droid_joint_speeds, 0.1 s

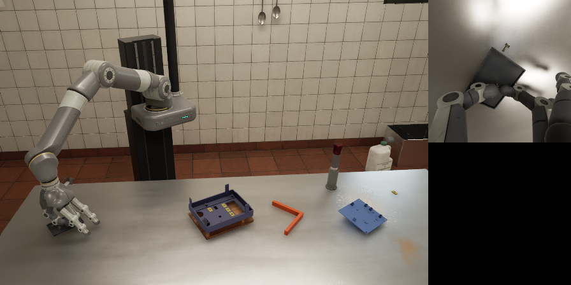R joints 60 59 1 69 -11 62 -120, 434 -573 9, 8 6 -99, 76 65 10, 2, tips 0 -15 158, 30 115 164, 0 10 160, -30 115 164. Torso joints 706. Base. Camera 1587 -640 883, -75 47 -47, 54 84 -2

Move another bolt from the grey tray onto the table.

[0.00, -0.07, 0.00, 0.01, -0.02, 0.07, -0.02, 1.00, 0.000, 0.000, 0.000, 0.000, 0.000, 0.000, 0.000, 0.000, 0.000, 0.000, 0.000, 0.000, 0.000, 0.000, 0.000, 0.00]
